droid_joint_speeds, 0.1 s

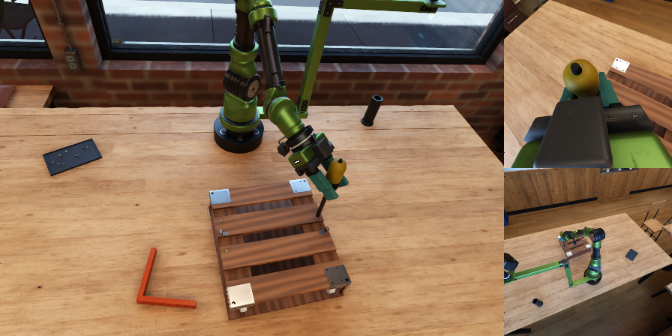R joints 45 2 55 131 85 31 -124, 403 174 210, 57 59 -57, 71 -70 -1, 40. Camera 837 -120 778, -66 14 -74, 12 99 8

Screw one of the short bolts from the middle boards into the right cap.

[-0.02, 0.31, -0.09, -0.60, -1.26, 0.25, 0.81, 0.74]
